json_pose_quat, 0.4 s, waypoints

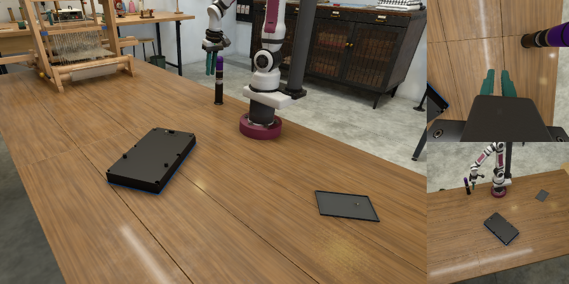R 48 -261 191, -1 -16 -99, -99 17 -2, 11. Camera 803 615 538, -57 -64 -52, -75 66 1
{"arm": {"position": [0.048, -0.261, 0.191], "rotation": [0.054, 0.641, -0.763, 0.058], "gripper": 0.011}}

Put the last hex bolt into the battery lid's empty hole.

{"arm": {"position": [0.194, -0.187, 0.170], "rotation": [0.013, 0.653, -0.756, 0.049]}}
